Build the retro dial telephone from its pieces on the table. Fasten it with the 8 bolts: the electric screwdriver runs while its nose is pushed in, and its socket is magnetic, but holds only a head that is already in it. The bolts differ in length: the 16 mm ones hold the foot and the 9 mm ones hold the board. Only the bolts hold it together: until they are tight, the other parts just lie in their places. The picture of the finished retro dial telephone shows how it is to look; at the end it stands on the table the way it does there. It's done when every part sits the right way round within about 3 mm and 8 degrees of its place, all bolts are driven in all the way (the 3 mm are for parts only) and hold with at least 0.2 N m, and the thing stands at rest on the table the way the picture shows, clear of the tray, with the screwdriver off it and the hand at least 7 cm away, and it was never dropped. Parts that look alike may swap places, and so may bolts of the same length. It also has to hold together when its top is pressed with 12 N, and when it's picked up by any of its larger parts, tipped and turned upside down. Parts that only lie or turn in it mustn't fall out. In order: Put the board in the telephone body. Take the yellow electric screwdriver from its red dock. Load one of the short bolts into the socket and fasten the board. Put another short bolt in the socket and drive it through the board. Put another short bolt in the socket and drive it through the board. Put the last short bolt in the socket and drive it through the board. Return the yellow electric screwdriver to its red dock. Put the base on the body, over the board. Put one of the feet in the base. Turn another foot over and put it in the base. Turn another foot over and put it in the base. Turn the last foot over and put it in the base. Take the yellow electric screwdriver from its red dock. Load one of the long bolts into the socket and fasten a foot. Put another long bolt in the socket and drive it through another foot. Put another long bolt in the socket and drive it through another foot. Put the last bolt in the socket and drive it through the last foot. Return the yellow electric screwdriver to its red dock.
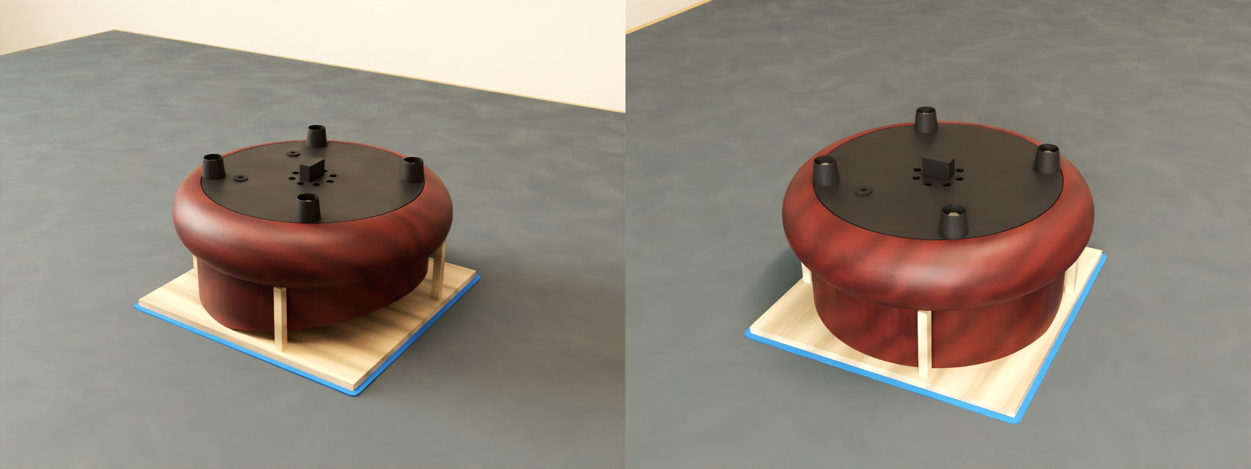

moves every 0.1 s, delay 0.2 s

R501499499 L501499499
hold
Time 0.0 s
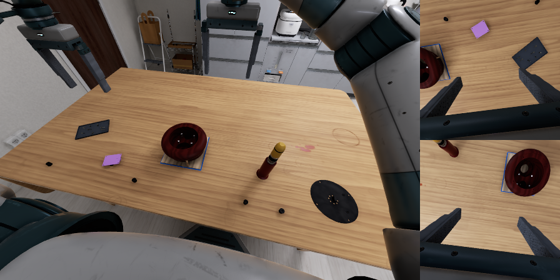C550 R516560370500600500402500519128e582525326 L396569363501600499402501519128e359501286

hold
hold
hold
R501499498
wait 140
R501497499 L501497498
R501492499 L501492498e501493502
R500485498 L501484498e501485502
R500476498e498477501 L501475498e501476502
R501468498e498470501 L501467498e501468503
R501462498e498463501 L500461499e501462503
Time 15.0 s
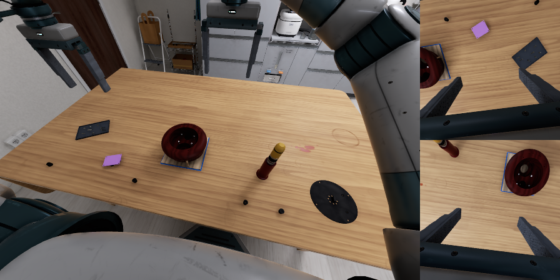C550 R516559370500600500402500519128e582524326 L396569363501600499402501519128e359500285

R501457499e499459501 L500457499e501457503
R501455499e499456501 L501455499e500455503
R501454499e499456502 L501455498e499454504
R501457498e500458503 L501457498e497455505
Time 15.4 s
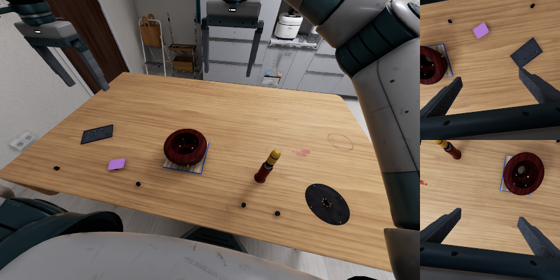C550 R516558370500600500402500519128e581521326 L396567363501600500402501519128e360498285

R501461498e500463504 L501461499e495458506
R501468499e501469505 L501467499e494464506
R501477499e501477506 L501476499e493472507
R500487499 L501486499e493481506
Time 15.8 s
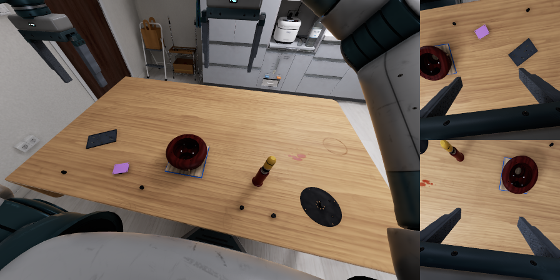C550 R516554370499600500402500519128e581519325 L396564363501600499402501519128e361496285

hold
hold
R501499498
hold
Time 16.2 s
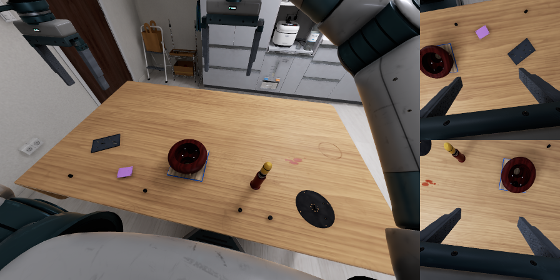C550 R516559370500600500402500519128e582524326 L396568363501600500402501519128e360500286

L501497498
hold
hold
hold
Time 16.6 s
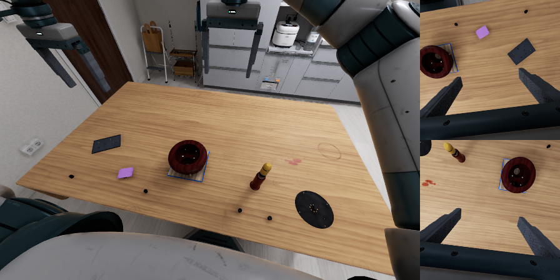C550 R516559370500600500402500519128e582524326 L396569363501600499402501519128e360500285

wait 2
B499502500
B494508500
B487518500
B479529500
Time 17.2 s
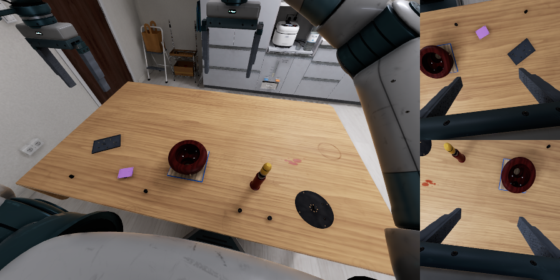C550 R516559370500600500402500519128e581524325 L396568363500600499402500519128e358500285

B472539500
B467546500
B463551500
B462553500
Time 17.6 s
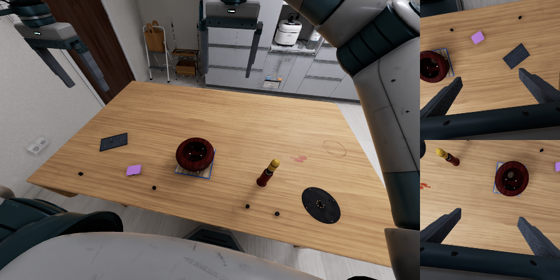C551 R515559369499600500402499519128e578523324 L396568362500600499402500519128e355501283

B462552500
B465549500
B469543500
B474536500
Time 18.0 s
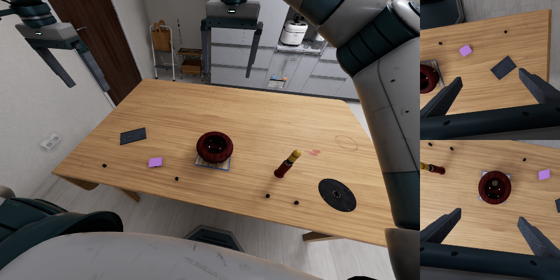C550 R516559370500600500402500519128e580524325 L396569363501600499402501519128e357500284

B481526501
B489516500
hold
hold
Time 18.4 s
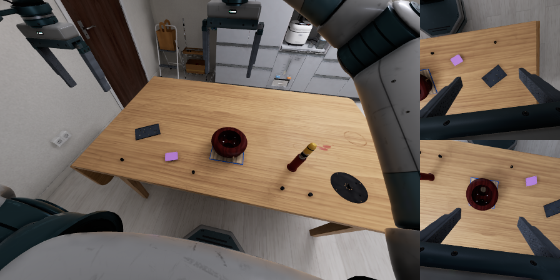C550 R517559370500600500402500519128e583524326 L397569363501600500402501519128e361500286

hold
hold
hold
hold
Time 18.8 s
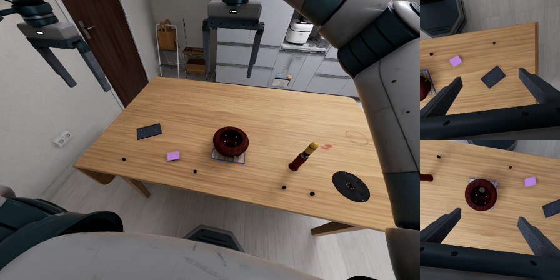C550 R516560370499600499402499519128e581524325 L396568363500600499402500519128e359500285

hold
hold
hold
hold
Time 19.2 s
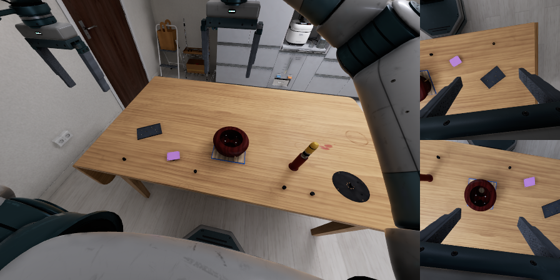C550 R516559370500600500402500519128e582524326 L396569363501600500402501519128e360500286

hold
hold
hold
hold
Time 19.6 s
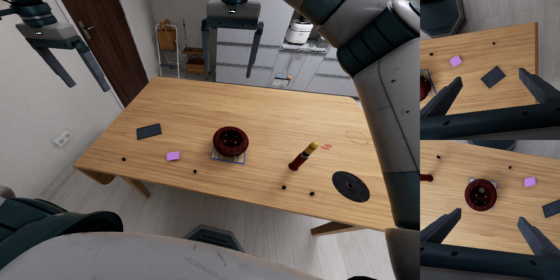C550 R516559370500600500402500519128e582524326 L396569363501600499402501519128e359500285

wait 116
L501499499
L501500500501499500500
L500503502502498499500
L500505504503497499500
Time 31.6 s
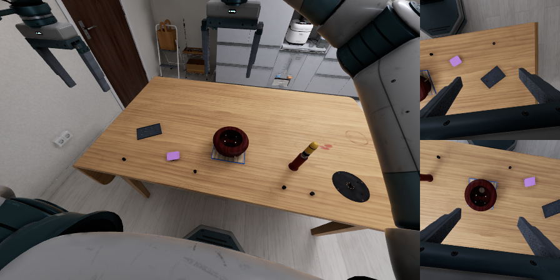C550 R516559370500600500402500519128e582524326 L396569363501600500402501519128e360500285

L500508506505495498500
L500510508506494497500
L500512510507492496500e493510497
L500514513509492495500
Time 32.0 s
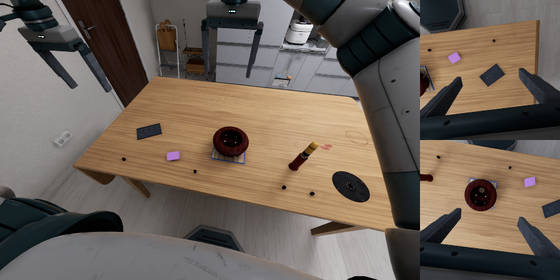C550 R516559370500600500402500519128e582524326 L396571365502600504401502514128e358503285

L501516515510491495500
L503518516511489494500e490515495
L504519518512488492500
L506520519513488490500e489519493
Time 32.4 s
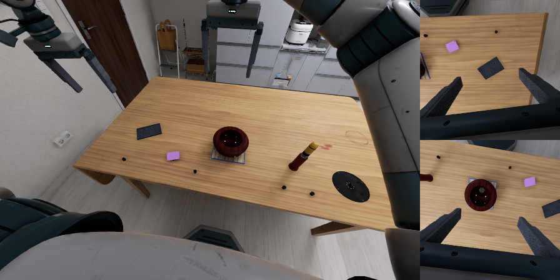C550 R516559370500600500402500519128e582524326 L396576370507599514400506505128e355507283

L509520521514488489500
L512519522514487487500e488524493
L516518522514487485500
L520517522515487483500e486530493
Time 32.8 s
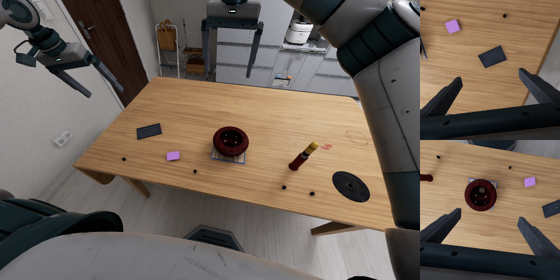C550 R516559370500600500402500519128e582524326 L398583376515595529402517493128e351513280

L525516521515487480500e486533493
L530513520515488478500e487534493
L537509518515489475500e488538494
L543505515515490472500e489541495
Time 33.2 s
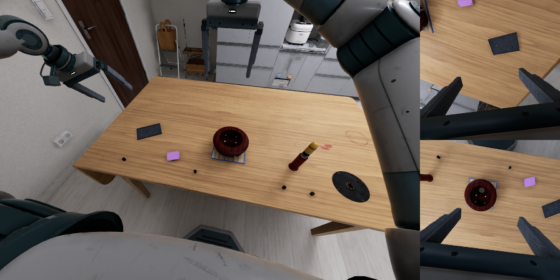C550 R516559370500600500402500519128e582524326 L405589384527584546409538483128e347523278

L549499511514492469500e490543495
L554492507514494467500e491545496
L558485502514496465500e493547498
L562477497514499463500
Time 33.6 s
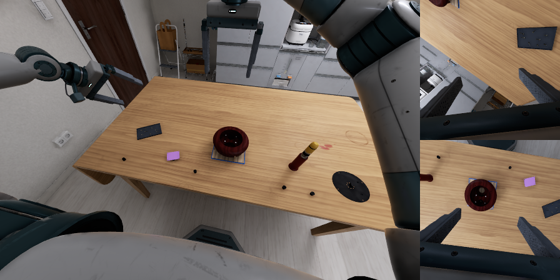C550 R516559370500600500402500519128e582524326 L419590389545564562428567483128e343535276

L565467491515503462500
L565456485517507462500
L563444478521511465500
L559433471526514469500e504550507
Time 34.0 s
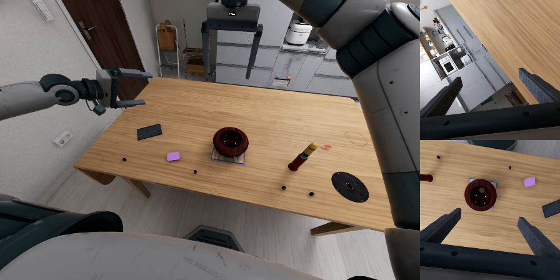C550 R516560370500600500402500519128e582524326 L438583389565531569460591496128e342551276

L554425464533517475500
L548424457539518483500
L542427451544518491500
L537436447547517497500
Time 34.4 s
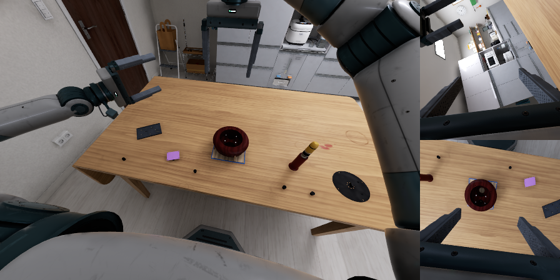C550 R516558370500600500402500519128e582523326 L455559380579489561490595531128e343562278

L532447445549515501500
L531458442550515504500e511514521
L530470439550515506500
L529481436549516508500
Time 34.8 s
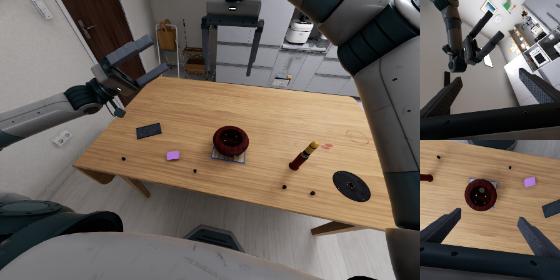C550 R516558370500600500402500519128e582523326 L466541364587463533500566575128e346569284

L529494433548517509500e512505525
L527506434547518510500
L525517436545519511500e513501528
L522528440544520513500
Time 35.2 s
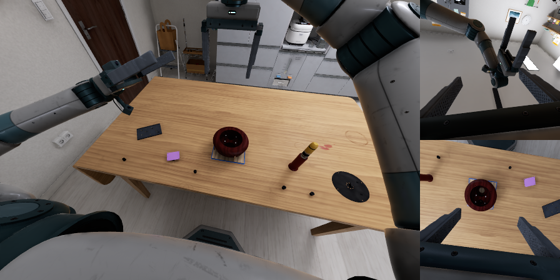C550 R516560370500600500402500519128e582524326 L475538344593463497511520597128e349572291

L518537444542521515500e515496529
L513545451540521517500
L509552458538521519500e516491529
L504557467536520520500
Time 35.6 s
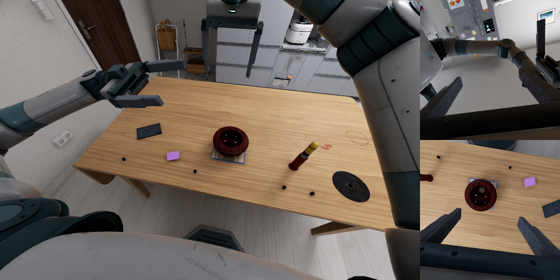C550 R516559370500600500402500519128e582524326 L481548326592486464533478592128e353572299

L499559477534519522500e516488529
L493560486533518523500
L489558496531517524500e516484527
L484555504530515524500
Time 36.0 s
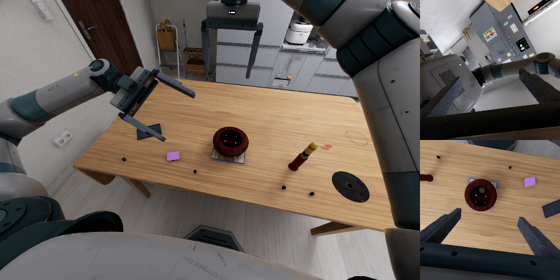C550 R516559370500600500402500519128e582524326 L482566318581523447558457569128e358568307

L481551513529513525500e516480524
L478546519528512525500
L476540526527510525500e515479521
L474533530525508524500
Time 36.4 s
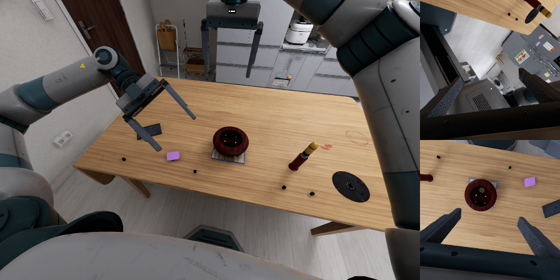C550 R516559370500600500402500519128e582523326 L476583320562559448578457545128e363562315

L473527533524507523500e513478516
L472521535523505522500
L473515536521504521500
L473510536520503520500e512481512
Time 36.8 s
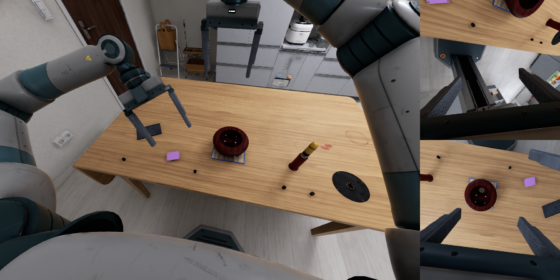C550 R516560370500600500402500519128e582524326 L468594330540584463591469527128e366557320

Re497502500 L475505534518502519500
L477500532517502517500e510480510
Re496505500 L479498529515501515500
L481494527514501513500e507482506
